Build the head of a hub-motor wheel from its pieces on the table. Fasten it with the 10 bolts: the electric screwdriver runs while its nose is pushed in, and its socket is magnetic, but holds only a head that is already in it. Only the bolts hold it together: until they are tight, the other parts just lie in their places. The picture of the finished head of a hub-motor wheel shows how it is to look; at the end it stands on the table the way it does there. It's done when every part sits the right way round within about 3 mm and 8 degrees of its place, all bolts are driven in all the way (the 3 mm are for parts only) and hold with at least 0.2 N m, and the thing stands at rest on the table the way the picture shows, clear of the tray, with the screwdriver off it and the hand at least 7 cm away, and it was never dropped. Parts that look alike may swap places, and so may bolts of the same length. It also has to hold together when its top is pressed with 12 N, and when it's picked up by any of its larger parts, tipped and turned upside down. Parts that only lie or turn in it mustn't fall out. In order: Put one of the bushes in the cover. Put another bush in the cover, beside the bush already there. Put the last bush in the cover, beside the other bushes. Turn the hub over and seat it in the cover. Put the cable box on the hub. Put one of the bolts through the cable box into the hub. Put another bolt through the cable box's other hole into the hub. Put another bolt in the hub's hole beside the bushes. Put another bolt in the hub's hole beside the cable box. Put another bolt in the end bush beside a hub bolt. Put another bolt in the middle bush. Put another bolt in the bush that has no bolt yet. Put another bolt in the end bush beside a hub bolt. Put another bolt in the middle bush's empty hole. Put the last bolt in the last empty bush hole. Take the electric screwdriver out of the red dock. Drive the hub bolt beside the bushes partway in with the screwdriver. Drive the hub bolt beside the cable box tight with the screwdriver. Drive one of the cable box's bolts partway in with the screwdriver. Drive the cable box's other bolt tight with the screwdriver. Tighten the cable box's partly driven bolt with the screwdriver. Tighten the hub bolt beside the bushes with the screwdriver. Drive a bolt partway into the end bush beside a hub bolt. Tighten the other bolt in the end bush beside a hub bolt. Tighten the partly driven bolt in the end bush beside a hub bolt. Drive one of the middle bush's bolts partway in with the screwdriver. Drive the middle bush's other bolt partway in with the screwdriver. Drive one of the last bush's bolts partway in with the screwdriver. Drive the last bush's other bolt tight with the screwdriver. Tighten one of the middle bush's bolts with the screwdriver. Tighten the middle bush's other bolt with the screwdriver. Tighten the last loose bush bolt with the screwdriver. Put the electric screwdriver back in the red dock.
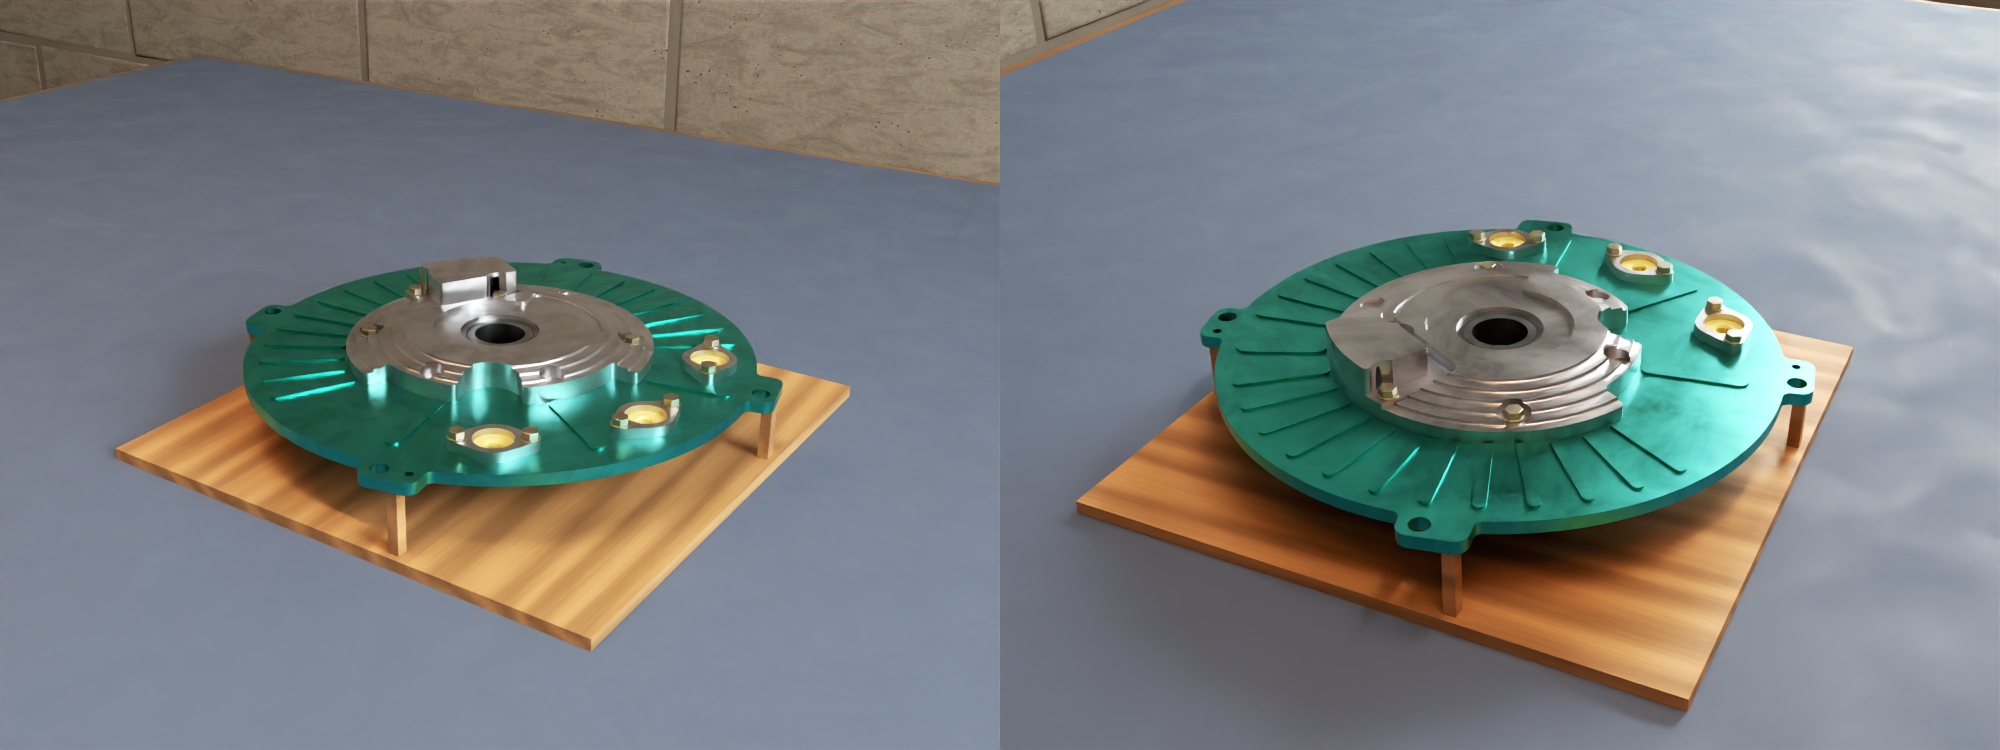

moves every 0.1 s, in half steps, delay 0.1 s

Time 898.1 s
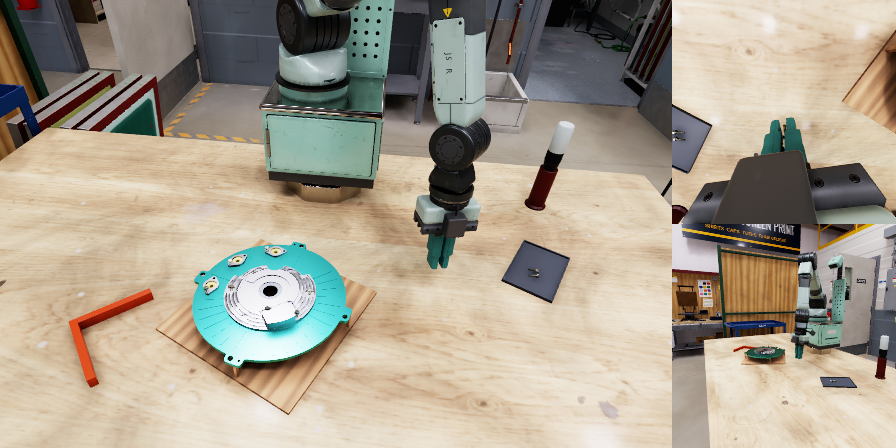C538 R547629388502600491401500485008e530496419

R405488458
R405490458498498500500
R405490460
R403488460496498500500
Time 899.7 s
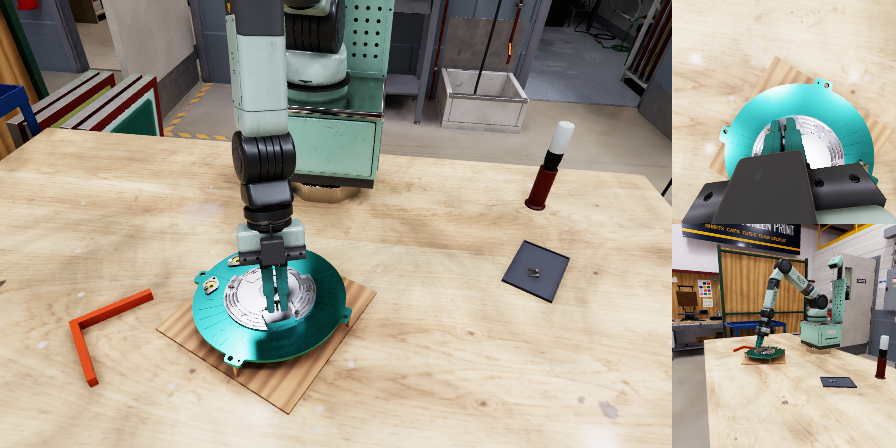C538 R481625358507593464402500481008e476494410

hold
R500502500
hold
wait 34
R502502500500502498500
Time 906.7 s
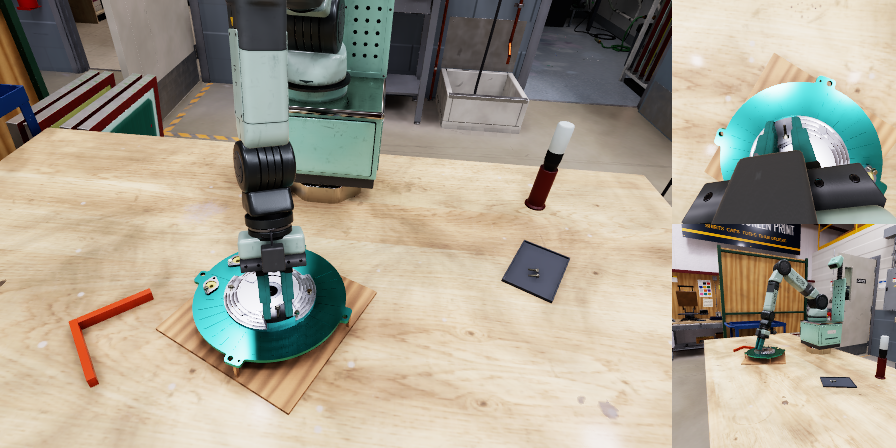C538 R481629358507593463402501482015e478497407

R500500500
R500498500492500498500
R500496500482500497500
R502494500474500494500
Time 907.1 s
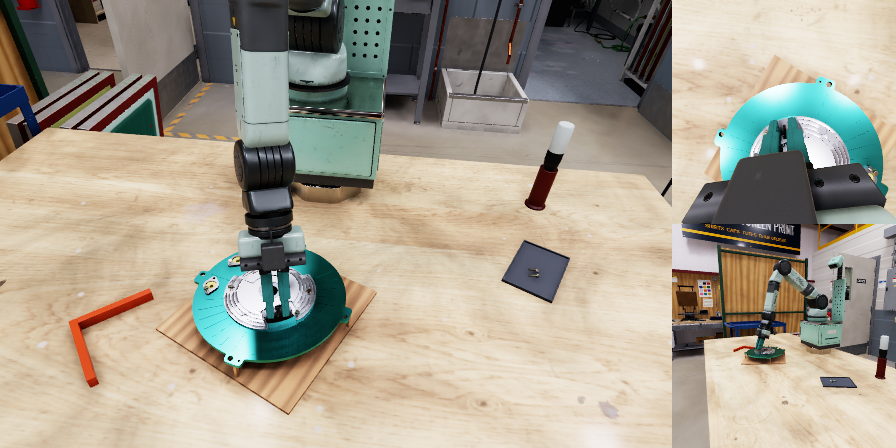C538 R481628358508591459402501481012e479497407

R502494500465500492500
R500496500459500492500
R498496502455500493500
R498496502457500491500
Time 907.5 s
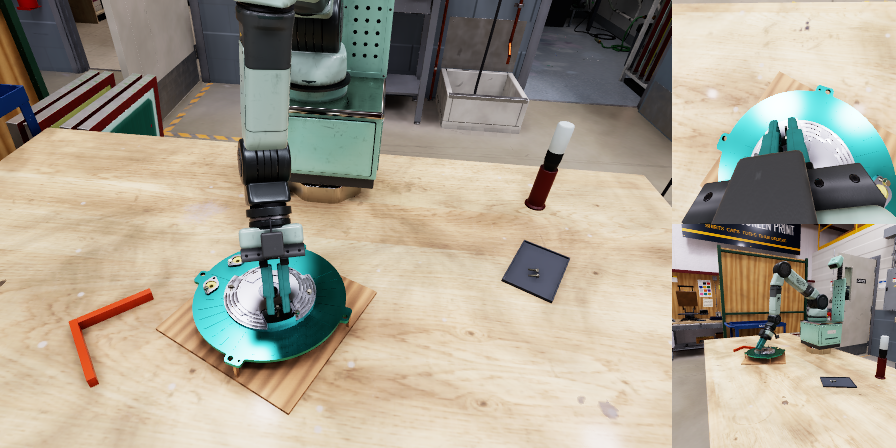C538 R482627358513576437402501481012e482500404

R498496502461500492500
R498498502468500494500
R500498502476500495500
R500500500488500497500
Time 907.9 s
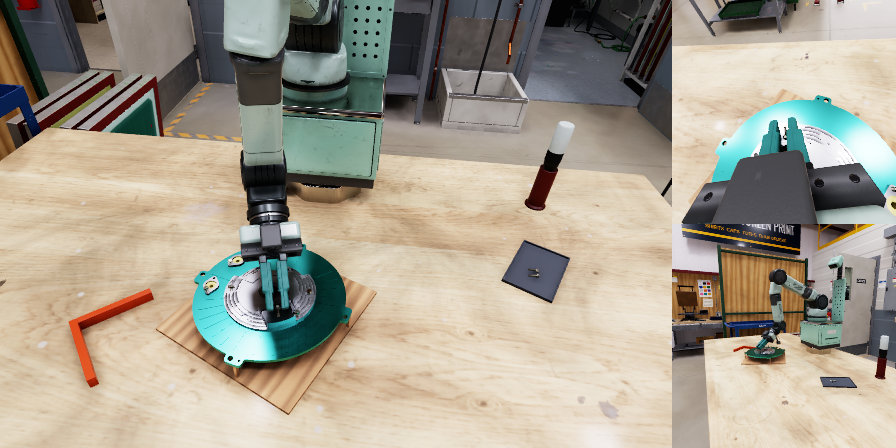C538 R481627358516557419402501481012e478511399

R500500498496500498500
hold
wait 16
R502502500
hold
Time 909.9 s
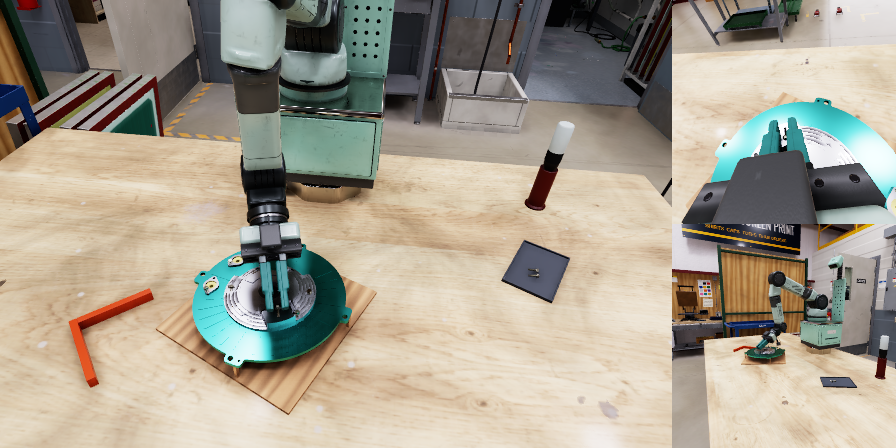C538 R481627358517553417402501481012e477514398

hold
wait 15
R500500502500500500488
hold
R500500500
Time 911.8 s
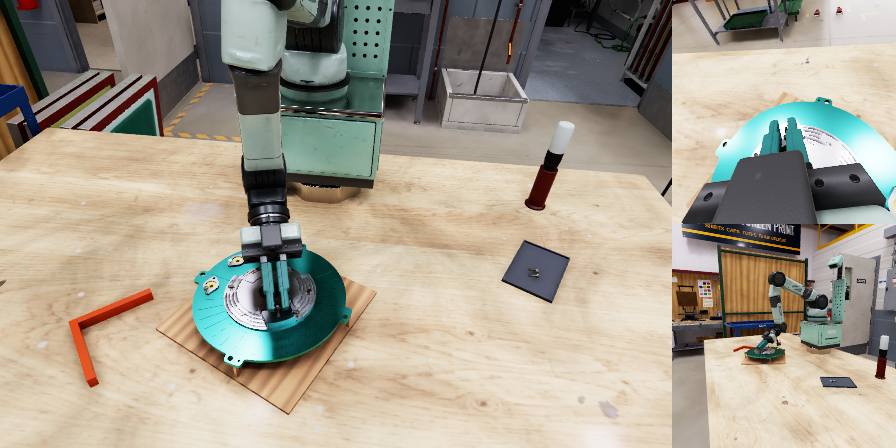C538 R482627358517553417402501481008e477514397

hold
hold
hold
hold
hold
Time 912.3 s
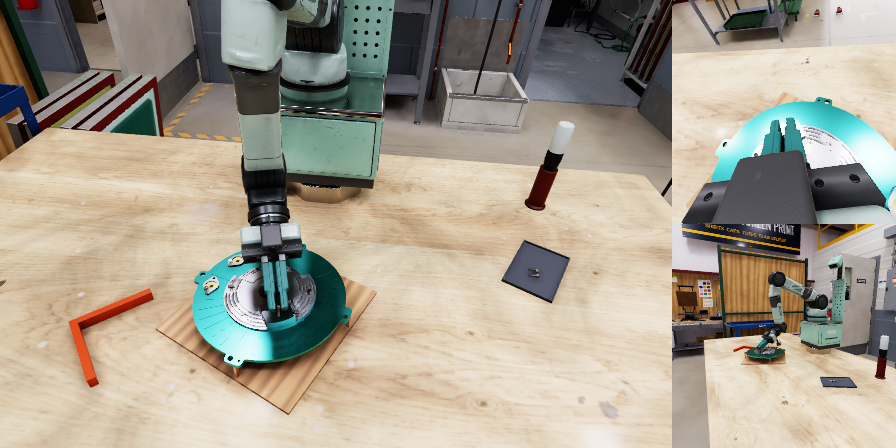C538 R482627358517553417402501481008e477514397

hold
hold
hold
hold
hold
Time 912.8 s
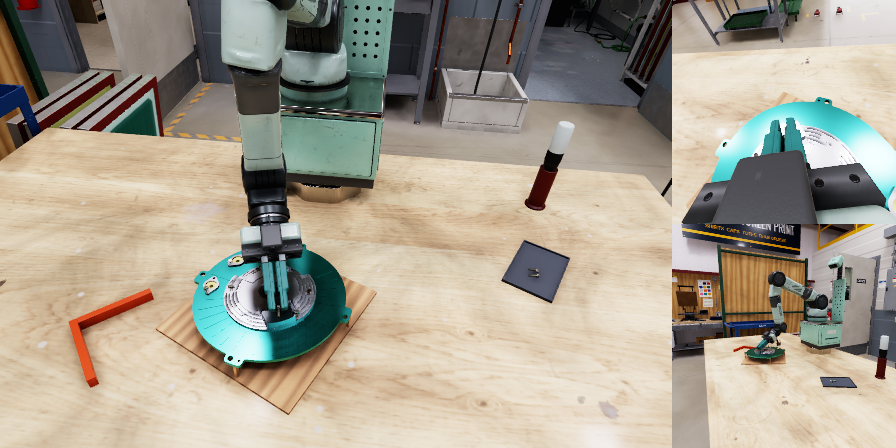C538 R482627358517553417402501481008e477514397

hold
hold
hold
hold
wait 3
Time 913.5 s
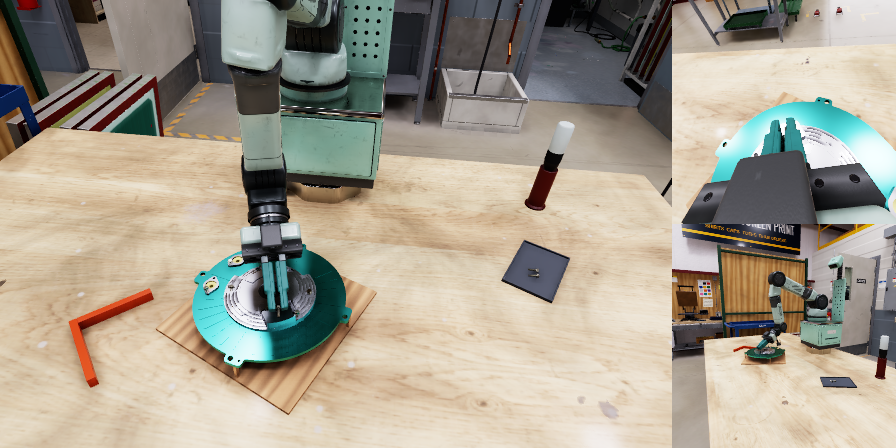C538 R482627358517553417402501481008e477514397

hold
hold
hold
hold
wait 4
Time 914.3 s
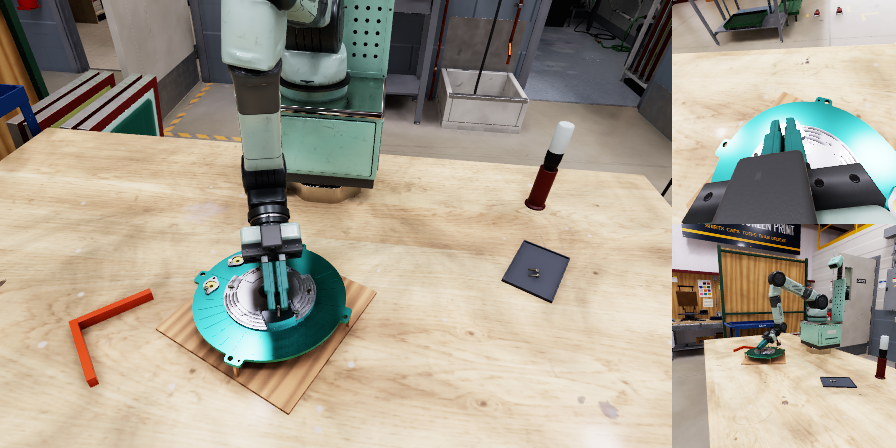C538 R482627358517553417402501481008e477514397

hold
hold
hold
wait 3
R500492500
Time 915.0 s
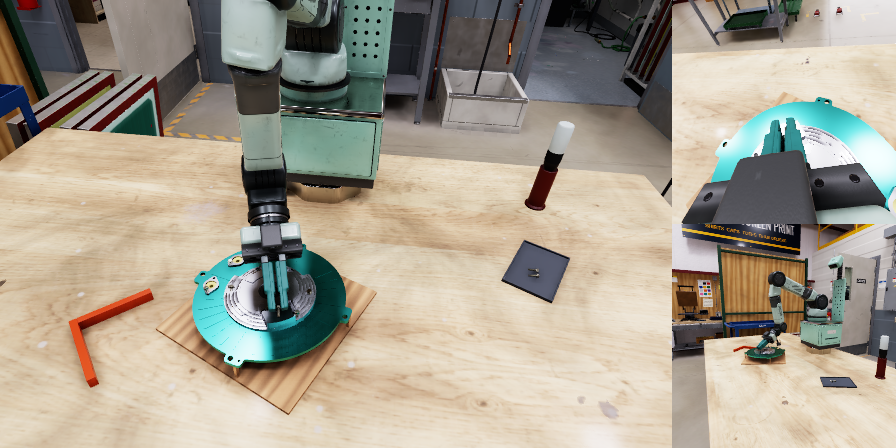C538 R482627358517553417402501481008e477514397

R500480500
R492470504506508500500
R481462513516520501500
R471462522524530499500
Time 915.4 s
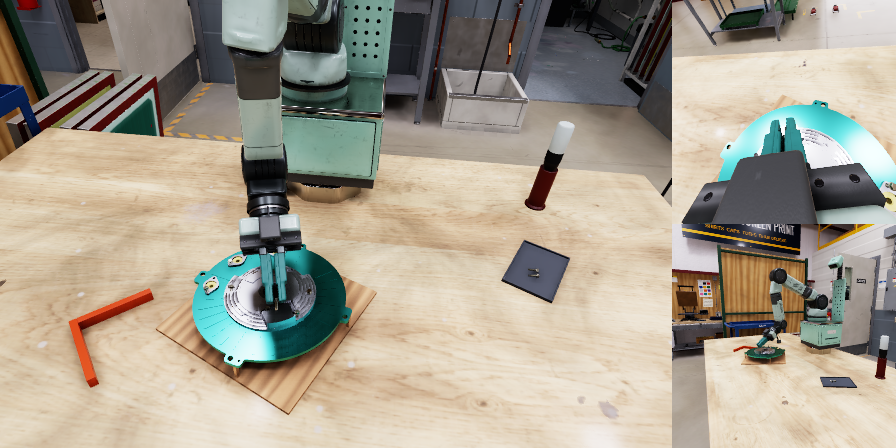C538 R480622359513556418401502486008e478510400

R465468526528536496500
R463478526532540494500
R466490528532542494500
R468498528529542490500
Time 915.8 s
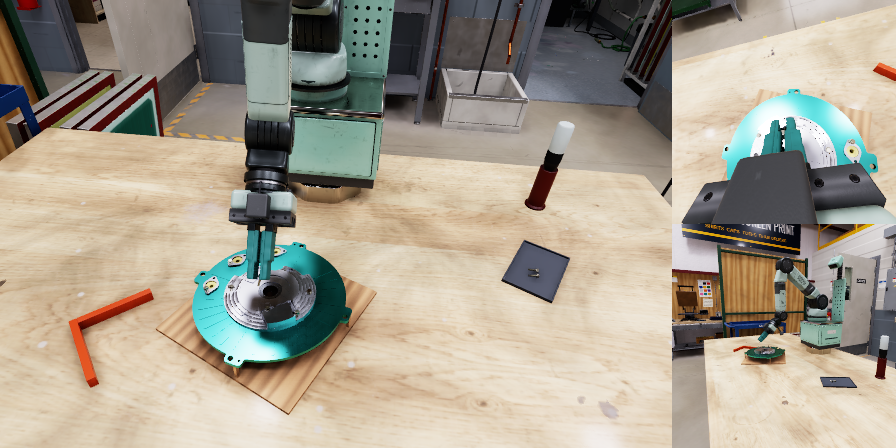C538 R473616365494572431401505514008e482493410

R465502526527542488500
R467502524527542486500
R469504524527542484500
R471504522525542482500
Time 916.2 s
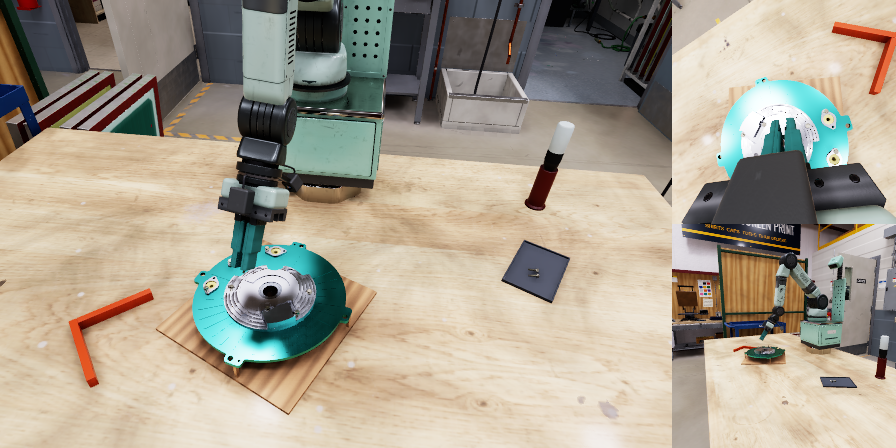C538 R466616371483586452411508545008e484486416

R473504522523542481500
R475504520523540481500
R475504520523542479500
R475502518521542475500
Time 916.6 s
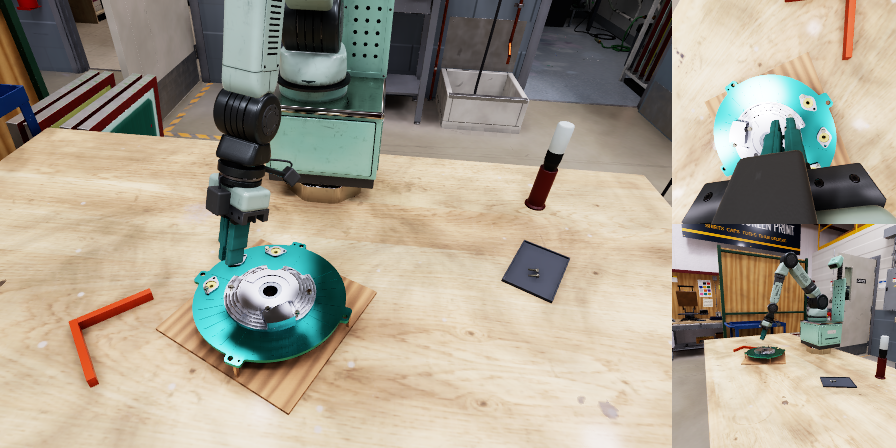C538 R460617375484595473431509572008e482485418

R479502515518540473500
R479500513518538473500
R479500513518538471500
R479506511516538469500
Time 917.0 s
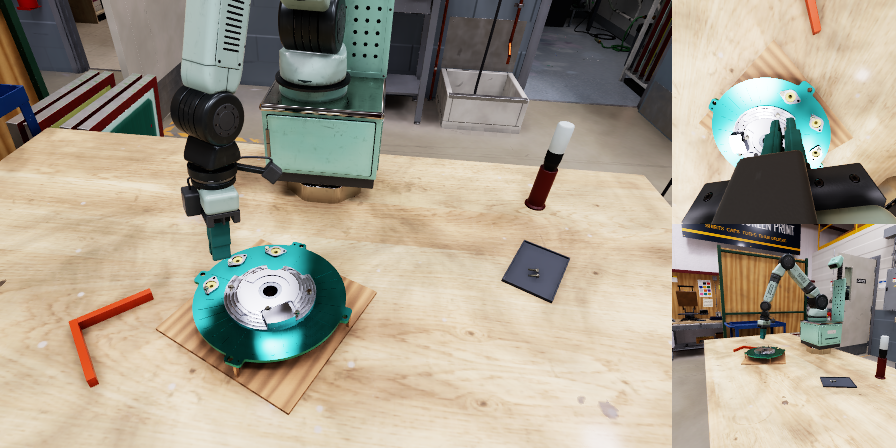C538 R456617379499599490459509591008e475485418

R481514509514536471500
R483522509514532471500
R484528507512528471500
R486532505508526473500
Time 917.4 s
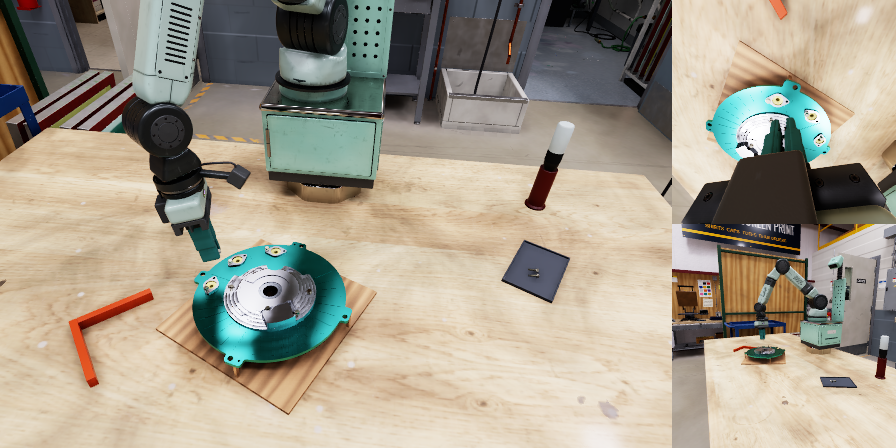C538 R452620381520598499485504599008e463491417

R486530505505522478500
R488530503505516482500
R492530500503512486500
R496526502502508492500
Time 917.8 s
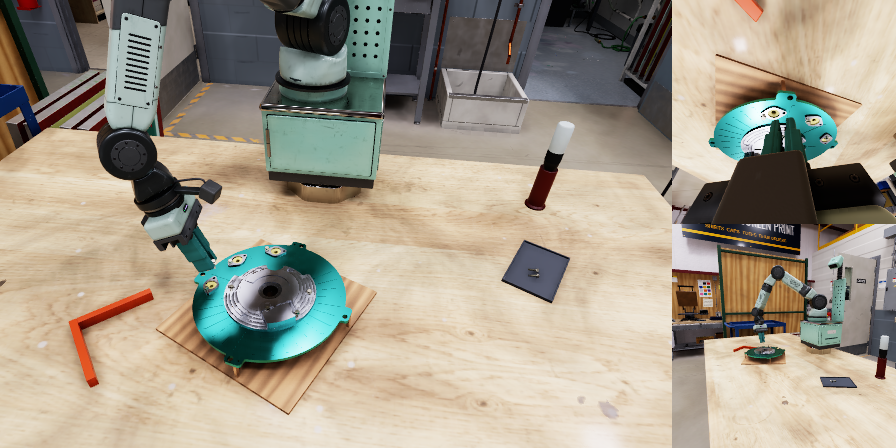C538 R449627381535594499501501600008e451499415

R498518502
R500508500
R500504500
hold
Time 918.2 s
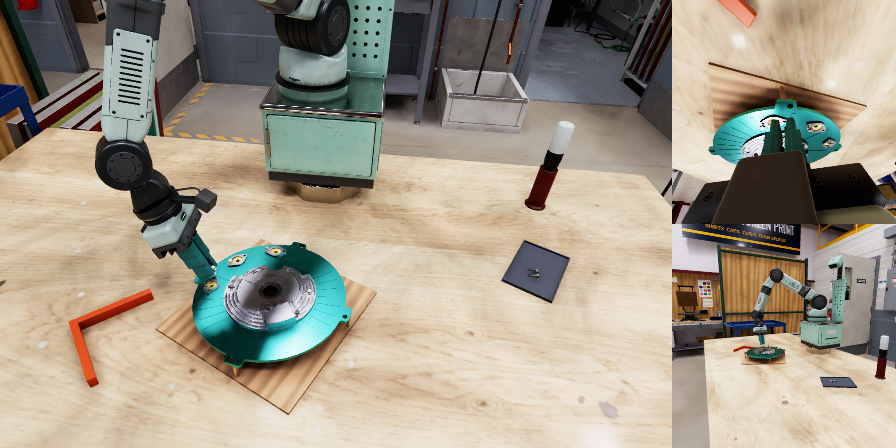C538 R449630381537593498503501600008e448503414

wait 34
R500502500
R498504500
R498504500
R498504500
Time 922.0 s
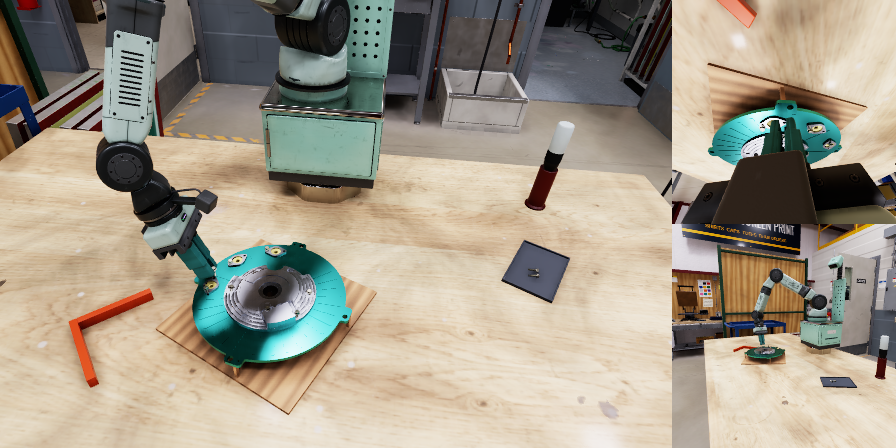C538 R449631382537593498503500600008e448504414

R498504498
R498504498
R498504500
hold
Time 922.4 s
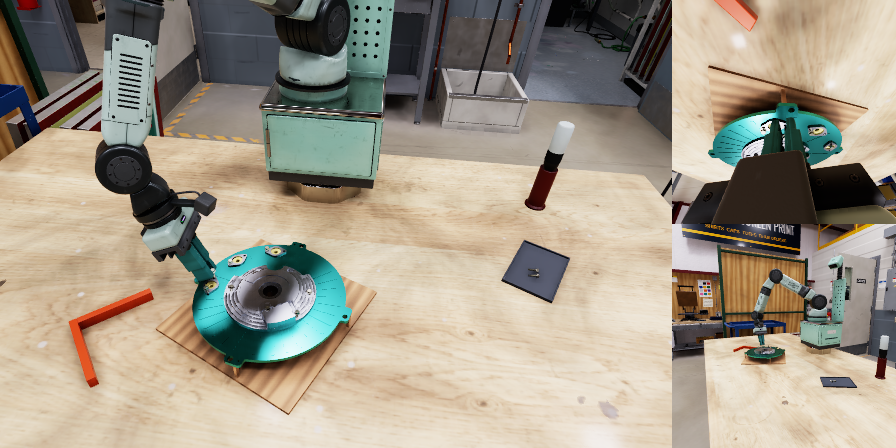C538 R448632381537593498503500600008e447505414

R500502500
R500504500
hold
R500502500
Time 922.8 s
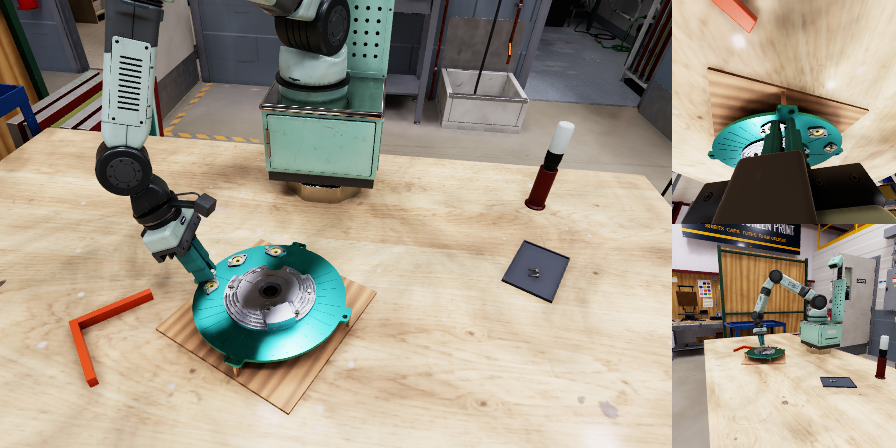C538 R448632381537593498503501600008e447505414

R500502500
R500504500
hold
R500502500
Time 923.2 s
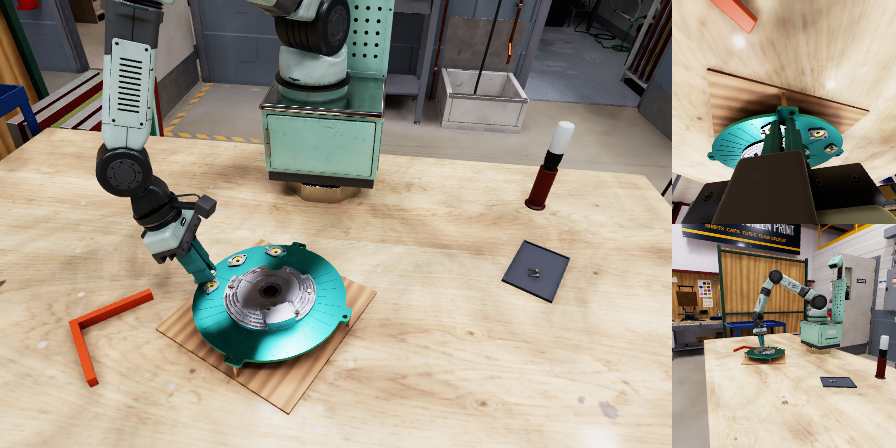C538 R448633381537593498503501600008e447506413

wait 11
R500500500500500500514
R500500500500500500504
hold
hold
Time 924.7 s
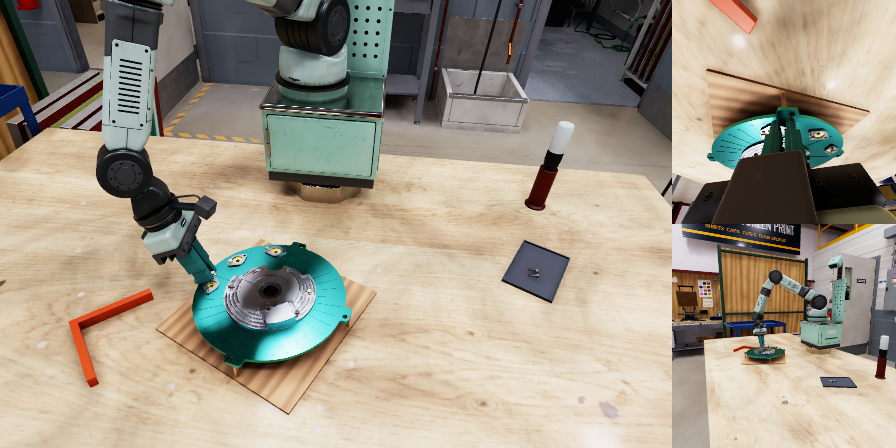C538 R448633381537593498503501600009e447506413

hold
hold
hold
hold
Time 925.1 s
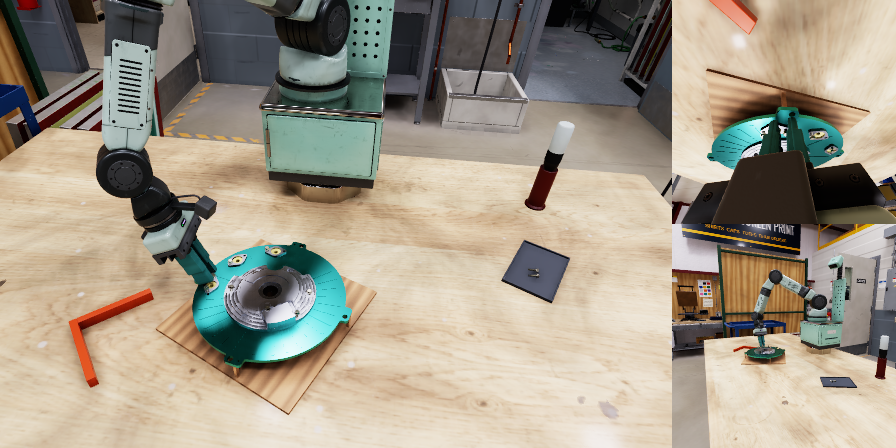C538 R448633381537593498503501600012e447506413

hold
hold
hold
hold
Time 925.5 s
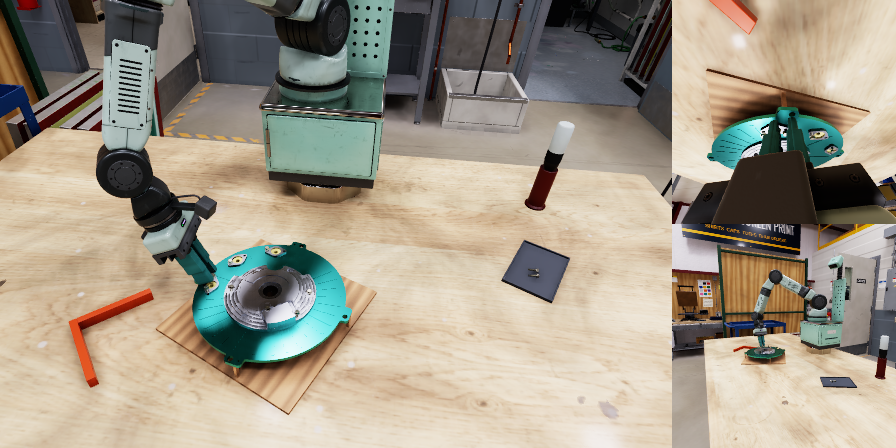C538 R448633381537593498503501600012e447506413

hold
hold
hold
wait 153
R502492500
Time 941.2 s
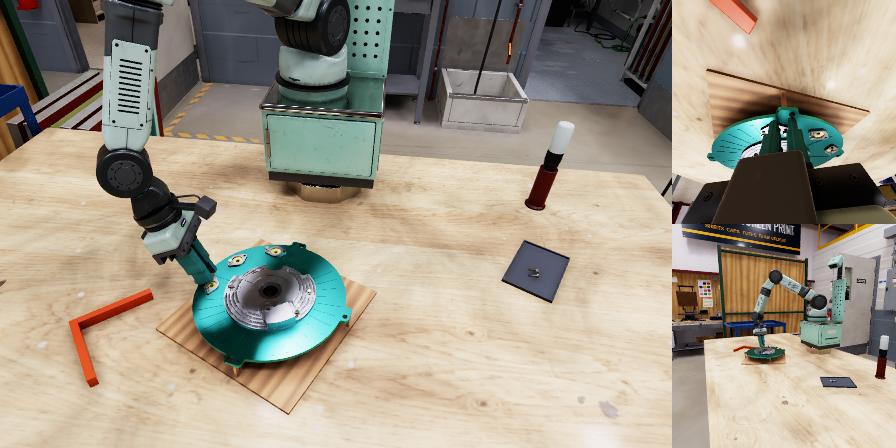C538 R448633381537593498503501600012e447506413

R502480500
R518470499502502502528
R546464497506502504500
R574464498508504506500
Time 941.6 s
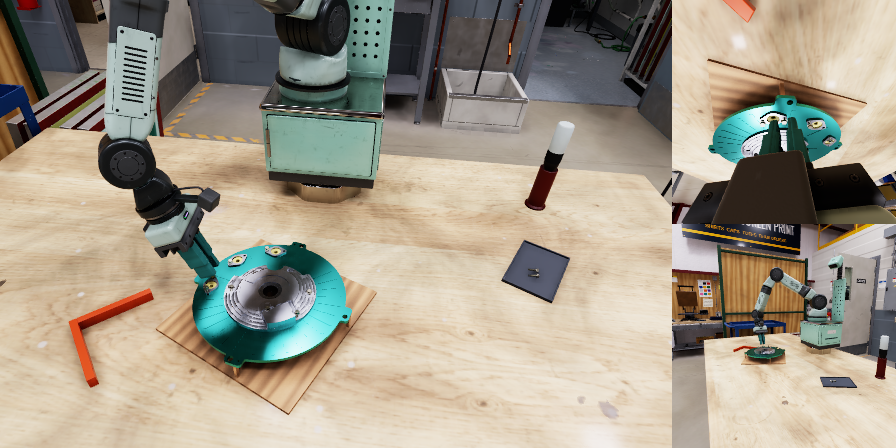C538 R451628381536593499504499600019e449502414

R590466497510506507500
R600472496512506507500
R600480496513506509500
R604486496511506509500
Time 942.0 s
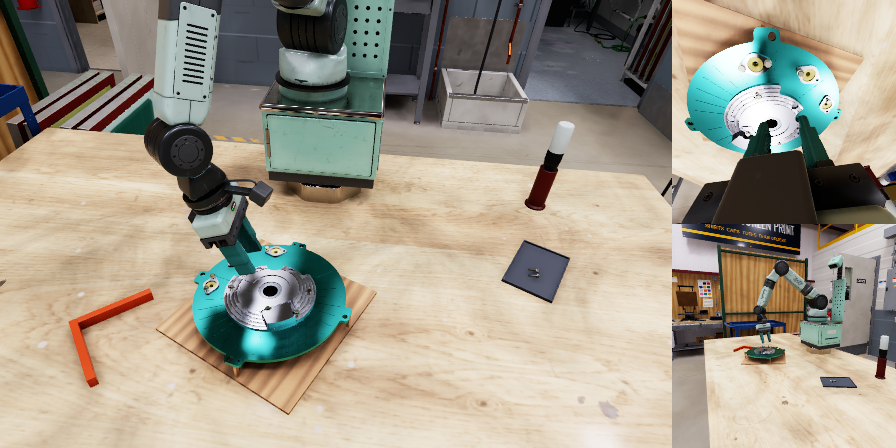C538 R471622380531595506508491599040e466494412

R604494496509506510500
R606498498509506512500
R606500500509508512500
R606500504507508512500
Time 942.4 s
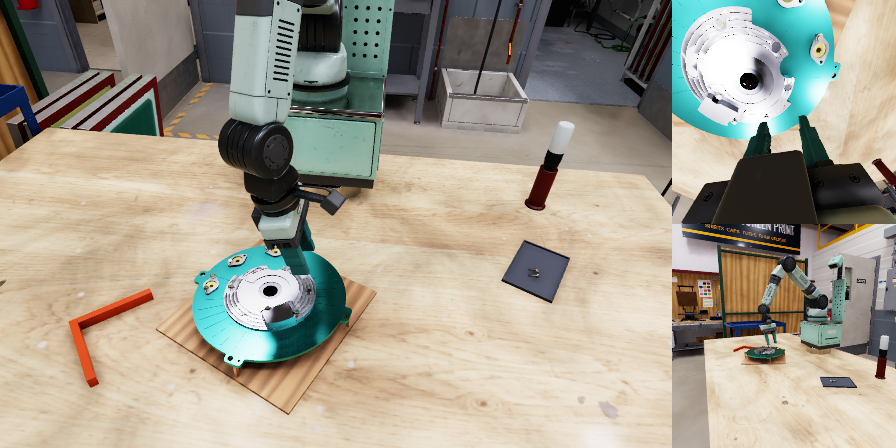C538 R494621380523597511514485598040e487492411

R604502504503506512500
R602502504503506510500
R609502506503506510500
R607502508501506510500
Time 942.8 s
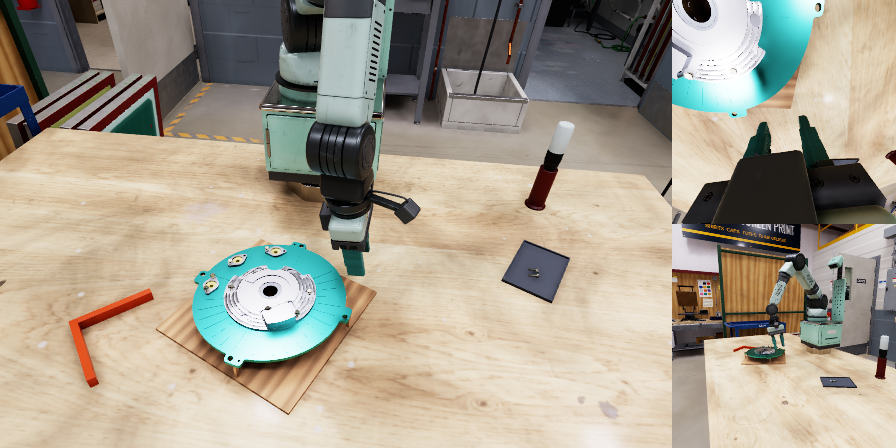C538 R516621380516598514521483596040e507492412

R603500512499506510500
R601498514496506508500
R603496518496506508500
R599498516496506508500
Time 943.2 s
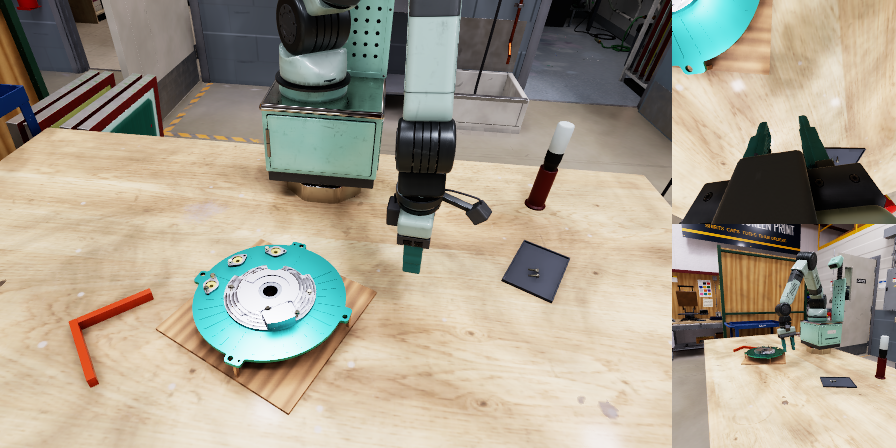C538 R539621383509599512526486596040e526494419

R605500518496504506500
R603502520496504506500
R599504522496504506500
R600510524494504504500
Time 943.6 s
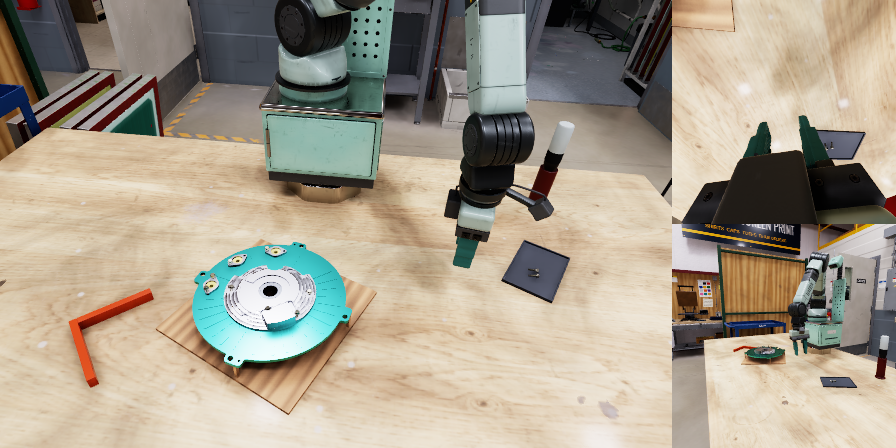C538 R561621387503600509530490595040e543497428

R600518528494504502500
R594524530494504502500
R596528534494504502500
R588530533
